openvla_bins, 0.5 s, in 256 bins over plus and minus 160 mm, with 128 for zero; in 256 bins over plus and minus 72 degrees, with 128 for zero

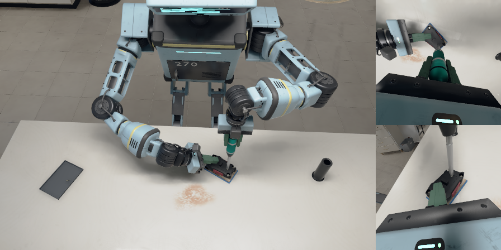R 106 139 1206, 87 15 46, 20 76 -62, 0. L 154 61 1066, 1 64 77, 100 4 -4, 32. Base. Camera 1073, 0 -63 -78

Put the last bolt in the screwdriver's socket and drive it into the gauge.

127 126 125 128 128 128 0 128 126 125 128 128 128 0 128 128 128
